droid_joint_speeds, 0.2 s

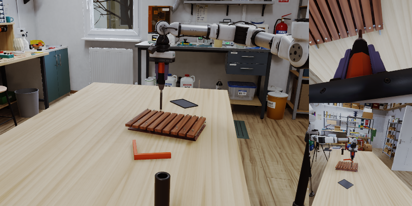R joints 67 95 -88 77 -85 93 -66, 771 -287 213, 0 1 -100, 97 -23 0, 31. Torso joints 660. Base. Camera 604 1042 494, 14 -95 -29, -99 -15 1

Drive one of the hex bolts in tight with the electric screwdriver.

[0.00, -0.03, -0.02, 0.00, -0.02, -0.03, -0.01, 1.00, 0.000, 0.000, 0.000, 0.00]
